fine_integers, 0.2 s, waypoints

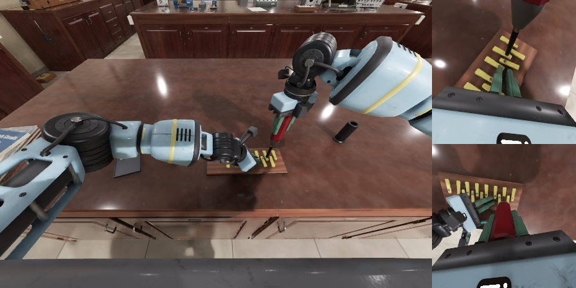R 542 -206 182, 0 0 -100, 38 -93 0, 33. L 523 -154 33, 27 -66 -71, -93 -38 0, 9. Base. Head 0 50. Camera 204 0 507, 64 0 -77, 0 -100 0
54184,-20554,18191,-30828,-6019,1,3325,52290,-15388,3297,21253,-14333,8851,922,0,0,0,-24,8727

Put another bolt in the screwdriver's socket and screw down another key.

54217,-20570,17740,-30775,-5993,102,0,52296,-15349,3264,21262,-14337,8830,961,8,39,1,-139,8707
